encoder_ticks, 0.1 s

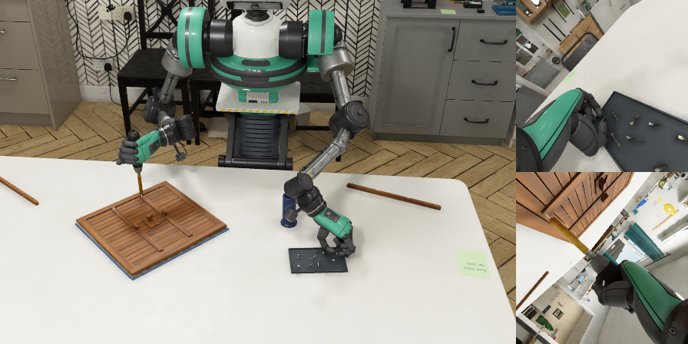R joints 3 26 -18 126 -56 -88 -28, 431 -385 170, -1 -100 -3, 98 -1 -18, 0, tips 36 65 102, 20 37 70, 5 35 70, -9 30 68, -21 28 67. L joints 59 20 -56 59 7 -93 100, 633 267 -1, 4 11 -99, -35 -93 -11, 2, tips 17 -35 106, 18 -59 107, 6 -44 74, -10 -40 66, -21 -39 59. Torso joints 232. Base. Camera 1854 163 1027, -84 -8 -53, -9 100 0
2086,2348,1844,3478,1412,1044,1727,0,36,65,102,20,37,70,5,35,70,-9,30,68,-21,28,67,2721,2274,1412,2722,2130,989,3182,2,17,-35,106,18,-59,107,6,-44,74,-10,-40,66,-21,-39,59,232,0,0,2048

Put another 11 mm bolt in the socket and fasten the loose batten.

2088,2346,1845,3479,1415,1043,1724,0,34,70,99,20,44,56,5,43,56,-10,39,51,-22,41,48,2721,2271,1412,2715,2131,993,3182,5,18,-32,108,18,-60,108,6,-44,74,-10,-40,66,-21,-39,60,232,0,0,2048
